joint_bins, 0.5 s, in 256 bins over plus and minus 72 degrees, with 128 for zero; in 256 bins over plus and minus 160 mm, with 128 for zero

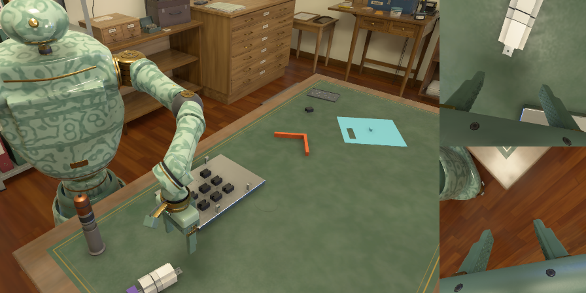R joints 120 59 -87 122 -117 124 -61, 428 -252 248, 0 0 -100, 99 -13 0, 60. L joints 98 21 -86 55 -129 107 -74, 658 196 99, 0 0 -100, -95 -30 0, 80. Torso joints 227. Base. Camera 1222 44 775, -75 35 -57, 43 90 -1

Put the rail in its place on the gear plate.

128 128 128 128 128 128 128 140 128 128 128 128 128 128 128 186 128 134 129 113
